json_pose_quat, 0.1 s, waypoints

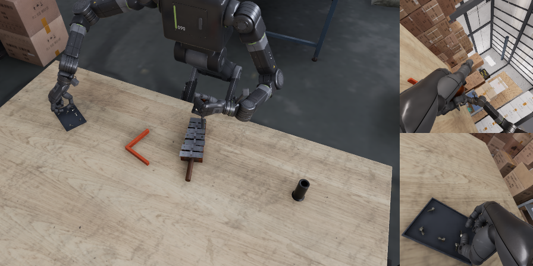R 491 -446 22, -1 12 -99, 85 -52 -7, 5, tips 17 32 106, 18 62 108, 6 43 74, -10 40 66, -21 40 59. L 348 131 235, -24 -95 21, -97 23 -10, 0, tips 67 -95 79, 22 -32 70, 5 -30 61, -11 -29 58, -29 -50 72. Base. Camera 1167 517 1083, -58 -25 -77, -40 91 1
{"right": {"position": [0.491, -0.446, 0.022], "rotation": [0.054, -0.870, -0.489, -0.026], "gripper": 0.005, "thumb": [0.017, 0.032, 0.106], "index": [0.018, 0.062, 0.108], "middle": [0.006, 0.043, 0.074], "ring": [-0.010, 0.040, 0.066], "little": [-0.021, 0.040, 0.059]}, "left": {"position": [0.348, 0.131, 0.235], "rotation": [0.590, 0.361, -0.517, 0.505], "gripper": 0.000, "thumb": [0.067, -0.095, 0.079], "index": [0.022, -0.032, 0.070], "middle": [0.005, -0.030, 0.061], "ring": [-0.011, -0.029, 0.058], "little": [-0.029, -0.050, 0.072]}, "base": [0.000, 0.000, 0.000]}

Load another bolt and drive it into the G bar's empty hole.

{"right": {"position": [0.491, -0.447, 0.022], "rotation": [0.065, -0.845, -0.531, -0.030], "middle": [0.006, 0.043, 0.073], "ring": [-0.010, 0.040, 0.065]}, "left": {"position": [0.349, 0.132, 0.235], "rotation": [0.588, 0.361, -0.518, 0.505], "thumb": [0.064, -0.096, 0.080], "index": [0.022, -0.035, 0.064], "middle": [0.005, -0.033, 0.059], "ring": [-0.011, -0.031, 0.056]}}
